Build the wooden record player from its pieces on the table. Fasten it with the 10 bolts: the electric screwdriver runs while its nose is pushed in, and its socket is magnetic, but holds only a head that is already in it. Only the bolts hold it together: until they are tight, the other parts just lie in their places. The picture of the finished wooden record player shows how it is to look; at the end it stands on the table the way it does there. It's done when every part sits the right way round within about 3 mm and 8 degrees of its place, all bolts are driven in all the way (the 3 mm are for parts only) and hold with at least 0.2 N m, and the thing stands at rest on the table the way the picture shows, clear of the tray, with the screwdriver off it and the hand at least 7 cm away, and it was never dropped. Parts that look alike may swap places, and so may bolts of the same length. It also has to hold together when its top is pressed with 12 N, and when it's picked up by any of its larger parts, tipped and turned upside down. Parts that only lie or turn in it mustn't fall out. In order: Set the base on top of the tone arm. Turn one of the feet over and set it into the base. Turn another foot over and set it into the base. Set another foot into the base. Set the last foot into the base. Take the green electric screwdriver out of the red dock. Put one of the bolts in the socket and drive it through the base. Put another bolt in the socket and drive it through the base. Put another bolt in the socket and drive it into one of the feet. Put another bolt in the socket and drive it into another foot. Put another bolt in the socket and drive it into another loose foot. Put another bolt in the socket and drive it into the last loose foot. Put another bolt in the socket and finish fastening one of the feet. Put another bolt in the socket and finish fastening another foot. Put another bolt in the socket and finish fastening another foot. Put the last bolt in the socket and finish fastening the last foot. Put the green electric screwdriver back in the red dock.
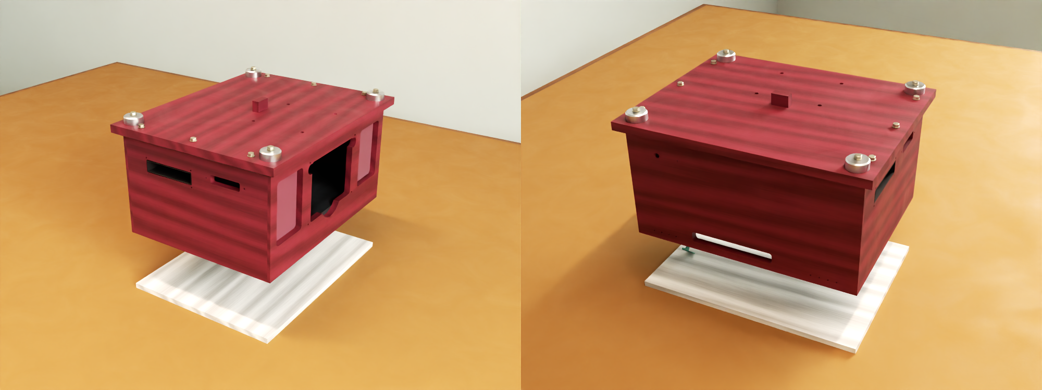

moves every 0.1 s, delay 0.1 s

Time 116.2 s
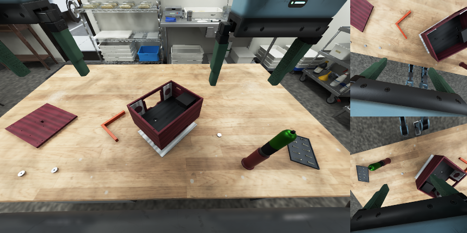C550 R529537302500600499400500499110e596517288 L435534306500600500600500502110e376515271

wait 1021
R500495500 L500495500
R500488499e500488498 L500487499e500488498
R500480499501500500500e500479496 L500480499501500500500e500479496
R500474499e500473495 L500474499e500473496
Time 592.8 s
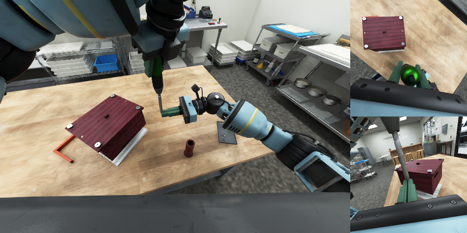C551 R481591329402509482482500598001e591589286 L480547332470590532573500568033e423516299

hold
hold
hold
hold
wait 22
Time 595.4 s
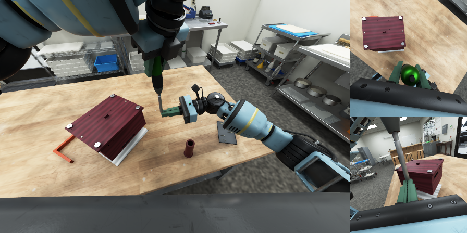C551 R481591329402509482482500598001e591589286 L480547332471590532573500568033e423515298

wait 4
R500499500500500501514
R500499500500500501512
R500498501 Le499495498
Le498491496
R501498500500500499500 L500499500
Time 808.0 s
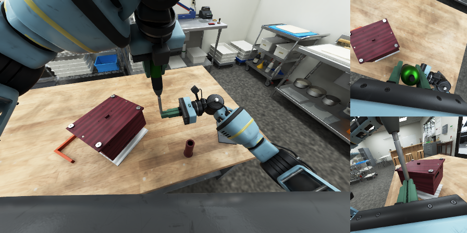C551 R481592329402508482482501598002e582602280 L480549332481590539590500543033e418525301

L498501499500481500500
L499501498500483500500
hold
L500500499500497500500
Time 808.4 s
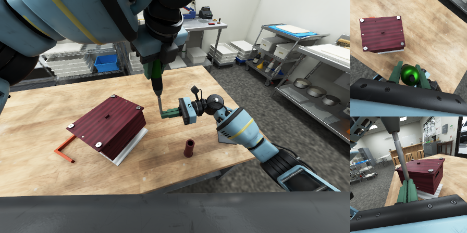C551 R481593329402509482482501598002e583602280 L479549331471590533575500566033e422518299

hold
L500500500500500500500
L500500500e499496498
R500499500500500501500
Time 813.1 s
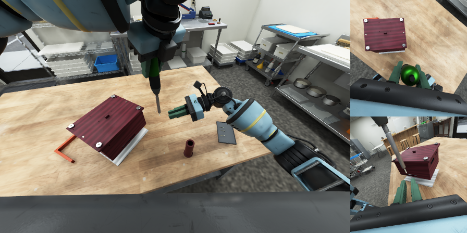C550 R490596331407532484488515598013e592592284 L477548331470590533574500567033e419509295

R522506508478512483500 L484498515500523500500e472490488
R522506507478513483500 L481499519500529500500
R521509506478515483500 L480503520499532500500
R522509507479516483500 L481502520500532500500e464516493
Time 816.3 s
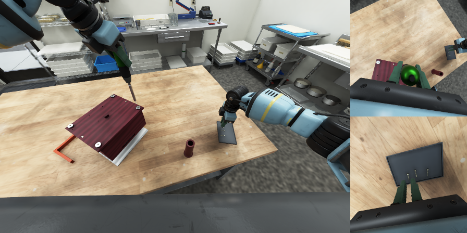C551 R565644353500600499484499401013e603571289 L451551353522590539587500451033e383524285

hold
hold
hold
hold
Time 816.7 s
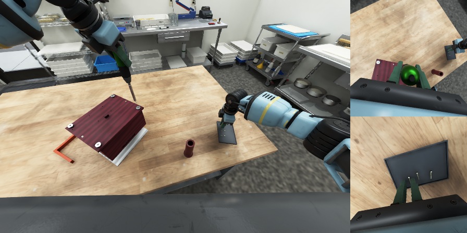C551 R565647354500600500482500402013e602573289 L451551353522590539587500451033e383524285

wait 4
Le502511505
Re499498501 Le504521509
Le505525510
L501494500e506519508
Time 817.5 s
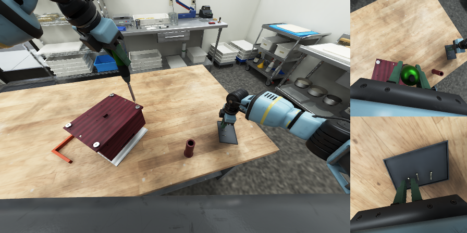C551 R566646352501600499482499402013e603572288 L451551352521590538587500451033e383528286

Le508527511
Le509524510
Le511521509
Le512523509
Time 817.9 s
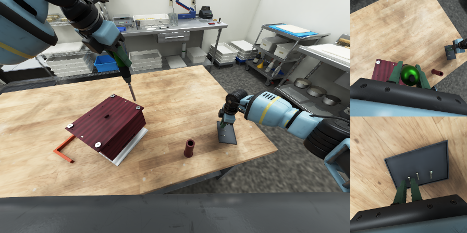C551 R566646354500600500482500402013e602572289 L452551353522590539587500451033e386539290

R500501500 Le513523509
Le515522509
Le517521508
Le519520507
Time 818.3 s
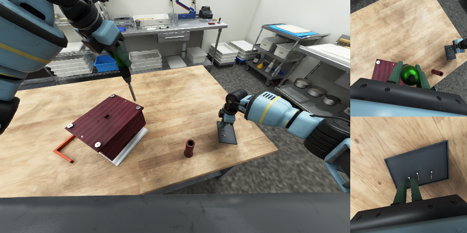C551 R566646354501600500482500402013e602572289 L452551353522590539587500451033e392549294

R500501499 Le518518507
hold
hold
hold
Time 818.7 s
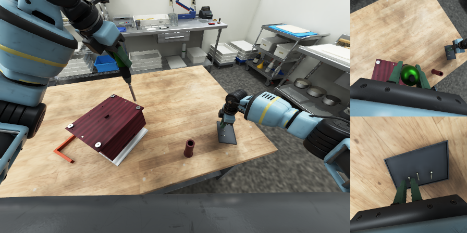C551 R566647354501600500482500402013e602572289 L452552353522590538587500451033e398556296

hold
hold
hold
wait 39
L499501498
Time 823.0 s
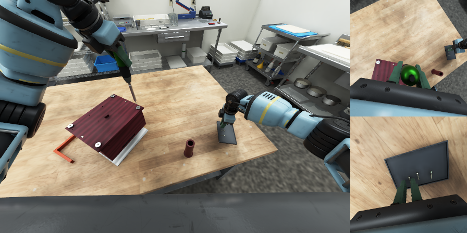C551 R566647354500600500482500402013e602572289 L452551353521590539587500451033e398556296

L499504497
L499505497
L499504498
L499503498
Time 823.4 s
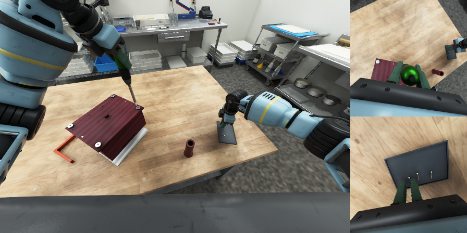C551 R566647354500600500482500402013e602572289 L451553352522590539587500451033e397558296

L499503498
L500502498
L501501499
L502500500
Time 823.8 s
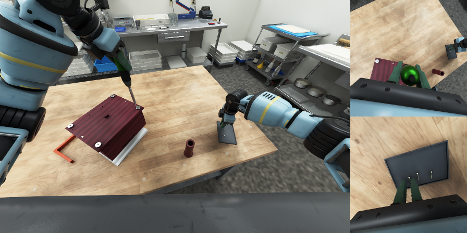C551 R566647354500600500482500402013e602572289 L451554352522590539587500451033e396559295

L502501501
L501500502
L500500503
L499500502
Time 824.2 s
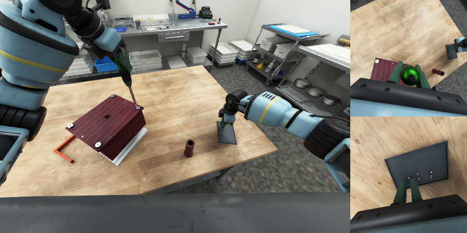C550 R566647354500600500482500402013e602572289 L451554352521590538587500451033e397559296

L498499501
L498499500
L498499499
L499498498
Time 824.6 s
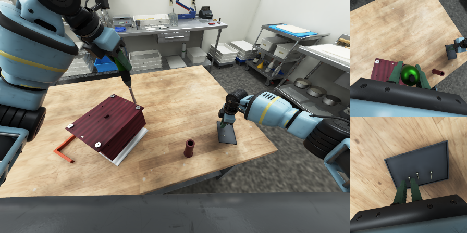C551 R566647354500600500482500402013e602572289 L451554352522590539587500451033e397559295

L500499498
L501499498
L502500499
L502500500
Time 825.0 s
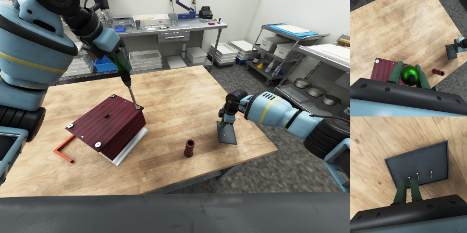C551 R566647354500600500482500402013e602572289 L451554352521590539587500451033e396559295

L502500501
L501499502
L500499502
L499500501
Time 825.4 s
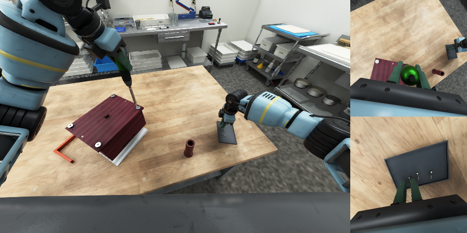C551 R566647354500600500482500402013e602572289 L452554352521590539587500451033e397558296

L498500500500500500500
L499500499
L499500499
L499501499
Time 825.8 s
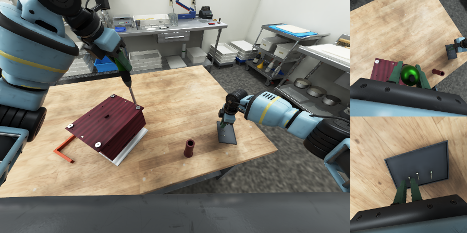C551 R566647354500600500482500402013e602572289 L451555352522590538587500451033e397559295

L500501499
L500501499
L501502499
L500502500
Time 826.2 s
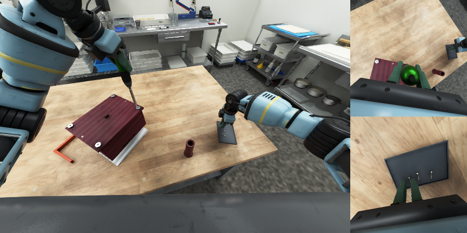C551 R566647354500600500482500402013e602572289 L451555352522590539587500451033e396559295

L500502500
hold
L500501499
L500501499
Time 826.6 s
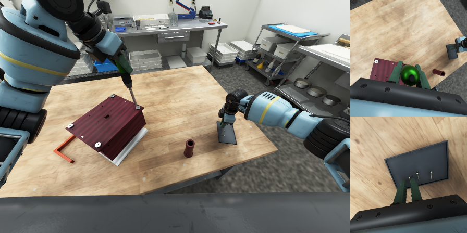C551 R566647354500600500482500402013e602572289 L451557352521590539587500451033e396560295

L500502500
L500501500
L500501500
L500501499
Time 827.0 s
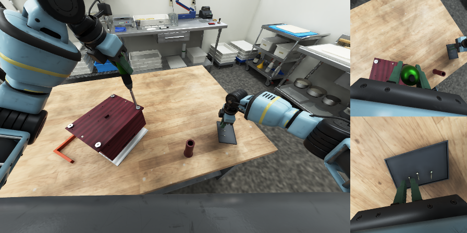C551 R566647354500600500482500402013e602572289 L451558352522590538587500451033e396561295

hold
L500501500
hold
hold
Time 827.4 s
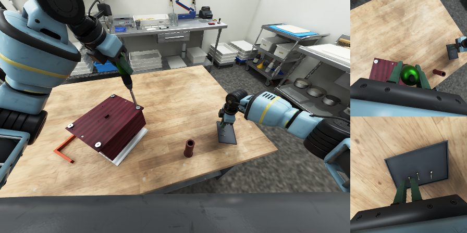C550 R566647354500600500482500402013e602572289 L451558352522590539587500451033e396561295

hold
hold
Le515515504
hold
L500501500
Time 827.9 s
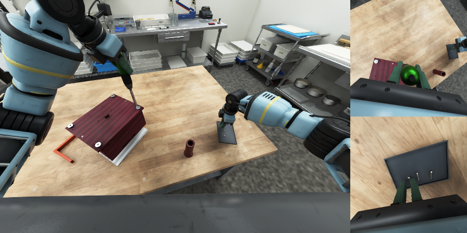C550 R566647354500600500482500402013e602572289 L451558352522590539587500451033e398563295

hold
hold
hold
hold
hold
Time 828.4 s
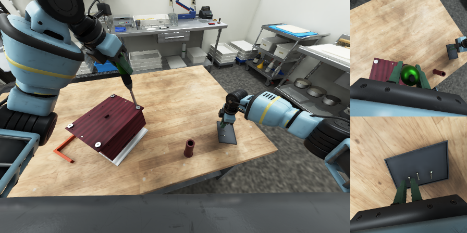C550 R566646354500600500482500402013e602572289 L451557352522590539587500451033e399565296

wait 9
L500502500
L500503500
L500504500
L500504500
L500504500
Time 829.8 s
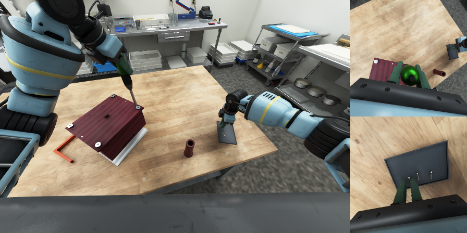C550 R566646354500600500482500402013e602572289 L451558352522589539587500451033e399565296

L500505500
hold
L499505501
hold
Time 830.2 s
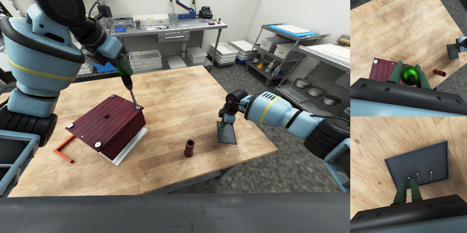C550 R566647354500600500482500402013e602572289 L451558352522589539587500451033e399565295

hold
L500505501
hold
L500505500
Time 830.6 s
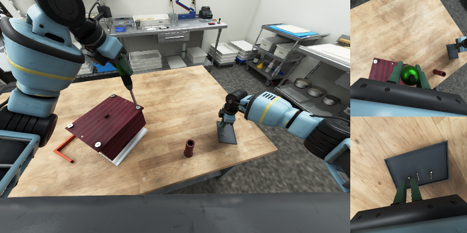C550 R566647354500600500482500402013e602572289 L451559352522589539587500451033e399565295

hold
hold
L500505501
hold
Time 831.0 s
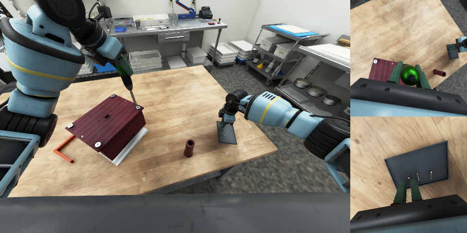C550 R566647354500600500482500402013e602572289 L451559352522589539587500451033e399566295

hold
hold
Le503505500
hold
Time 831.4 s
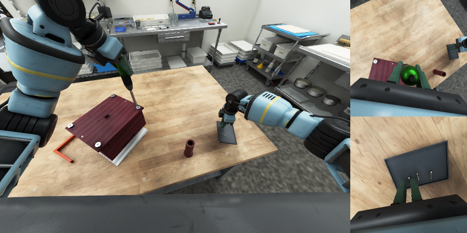C550 R566646354500600500482500402013e602572289 L451559352522589539587500451033e399566295

hold
hold
R498502500
R497504500
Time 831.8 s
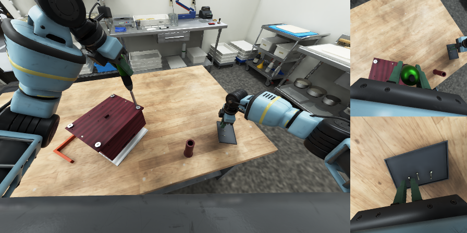C550 R566646354500600500482500402013e602572289 L451559352522589539587500451033e400566295

R497505499
R498505500
R499506500
R500506500
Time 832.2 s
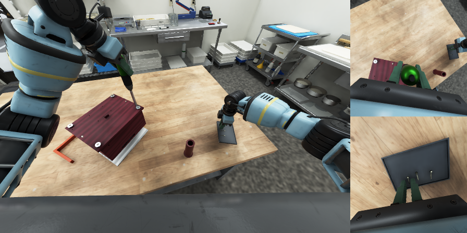C550 R564649354500600500482500402013e601573289 L451559352522589539587500451033e400566295

R500505500 L500505500
R500500500
hold
L500504501
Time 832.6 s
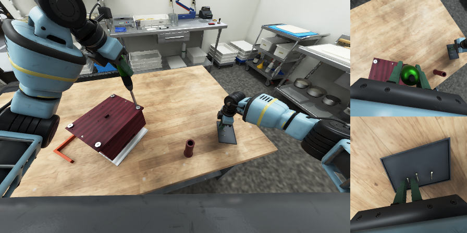C550 R565649353500600500482500402013e601574289 L451559352522589539587500451033e400567295

hold
hold
hold
hold
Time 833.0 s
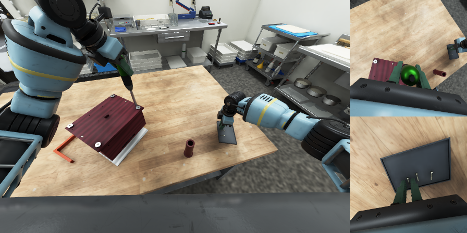C550 R565649353500600500482500402013e601574289 L451559352522589539587500451033e400566295

hold
hold
R500500501500500500495 L500505500
hold
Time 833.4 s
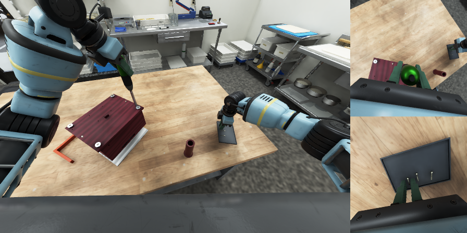C550 R565649353500600500482500402013e601574289 L451559352522589539587500451033e400566295

hold
hold
hold
L500505501
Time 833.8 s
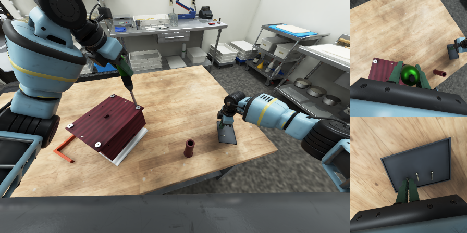C550 R565649354500600500482500402005e601574289 L451559352522589539587500451033e400567295

R501500500
R502500499
R503500499
R503501499
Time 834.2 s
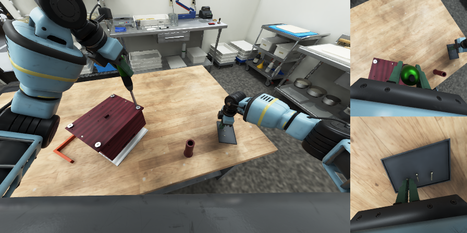C550 R565649353500600500482500402005e601574289 L451560352522589539587500451033e400567295

R502501499
hold
R500501500 L500505500
hold
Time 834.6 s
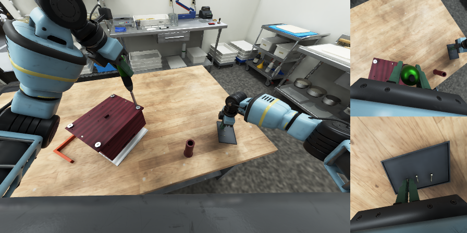C550 R566649353500600500482500402005e602574288 L451560352522589539587500451033e400567295

R500501500499500500495
hold
hold
hold
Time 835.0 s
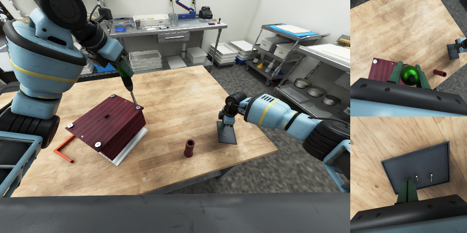C550 R566649353500600499482499402002e602574289 L451560352522589539587500451033e400567295

hold
hold
L500505501
hold
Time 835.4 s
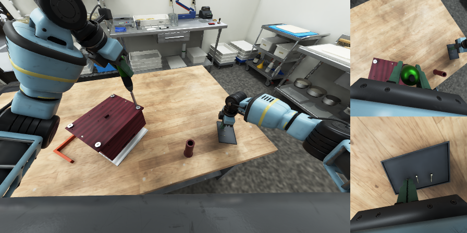C550 R566649353500600499482499402002e602574289 L451560352522589539587500451033e400567295

hold
hold
hold
hold
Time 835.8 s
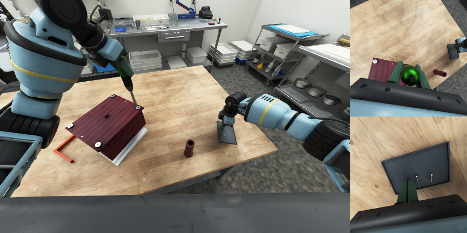C550 R566649353500600499482499402002e602574289 L451560352522589539587500451033e400567295

hold
hold
L500504500
hold
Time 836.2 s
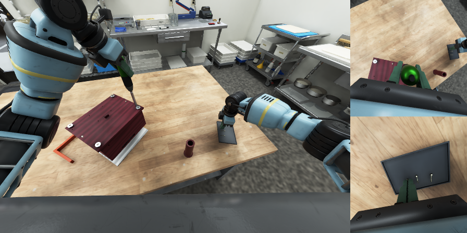C550 R566649353500600499482499402002e602574289 L451560352522589539587500451033e400567295

hold
hold
hold
hold
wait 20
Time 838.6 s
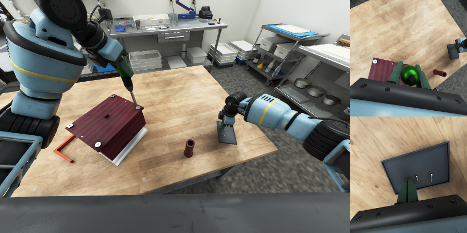C550 R566649353500600499482499402002e602574289 L451560352522589539587500451033e400567295

hold
hold
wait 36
R500500500
R499494500 L500500500
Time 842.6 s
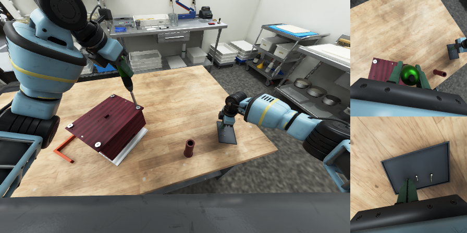C550 R566649353500600499482499402002e602574289 L451560352522589539587500451033e400567295

R497486499501499500500 L500496500e497492501
R493474499501498500500 L500494501e495488501
R490468497500495501500 L500492501e496487501
R489470496500485501500 L500486500
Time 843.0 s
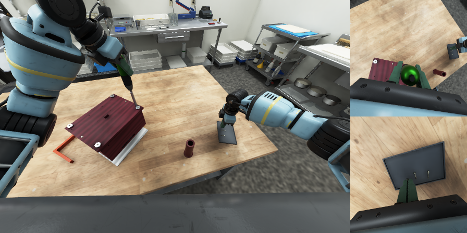C551 R564643352500600500483500401002e604571288 L451559352522590538587500451033e398565295

R488476495500474500500 L500482499500500501500e497482502
R486481495500469500500 L502484498e496479502
R484482497500468501500 L504483498e496478501
R482482496500469504500 L510485495e498479502
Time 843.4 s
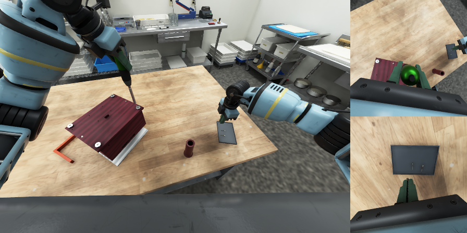C550 R559632351500600501517501401002e605566289 L451553352521590538587501451033e397557296

R480483494501470507500 L516488492e500481502
R480484494501471510500 L518492489e501484502
R480482496502472513500 L519492487e501484501
R479484494501472513500 L519495488e502484501
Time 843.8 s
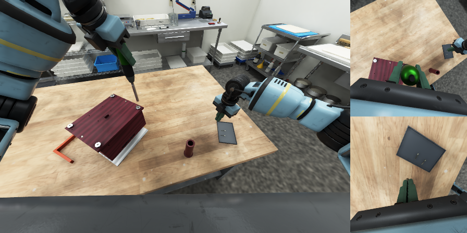C551 R551624349490599500558506419002e605563290 L457548349521590538587501451033e397549297

R478484493502472513500 L519493490e503482501
R477486493505472514500 L519494490e503482501
R476487493507473514500 L519493490e504482501
R476486492508473514500 L519492489e505481501
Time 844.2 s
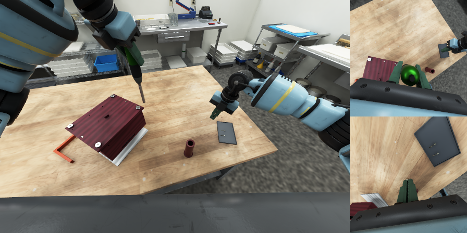C551 R541617346471596496584523451002e606564289 L466546344521590538587501451033e398542297

R475485492509473515500 L519492489e506480500
R474486492509474515500 L519495489e505481500
R473486493511474515500 L516495489e504482499
R473490492512475514500 L508499493499500500500
